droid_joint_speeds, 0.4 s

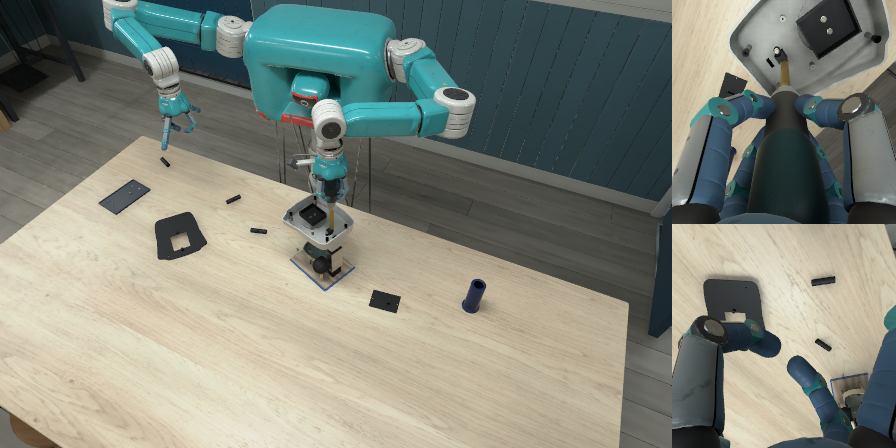R joints 85 92 -77 133 -77 82 148, 327 -330 300, 0 0 -100, 0 100 0, 12, tips 0 -12 111, 96 0 109, 0 13 112, -95 0 109. L joints 86 50 -66 95 -83 96 -46, 471 176 318, -2 0 -100, -34 -94 0, 22, tips 0 20 122, 17 0 122, 0 -16 123, -18 0 123. Torso joints 489. Base. Camera 1230 432 1079, -64 -21 -74, -30 96 -1

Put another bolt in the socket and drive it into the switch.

[0.00, 0.00, 0.00, 0.00, 0.00, 0.00, 0.00, 0.90, 0.000, 0.000, 0.000, 0.000, 0.000, 0.000, 0.000, 0.000, 0.000, 0.000, 0.000, 0.000, -0.01, 0.00, 0.00, 0.01, -0.01, -0.01, 0.01, 0.94, 0.000, 0.000, 0.000, 0.000, 0.000, 0.000, 0.000, 0.000, 0.000, 0.000, 0.000, 0.000, 0.000, 0.000, 0.000, 0.000]
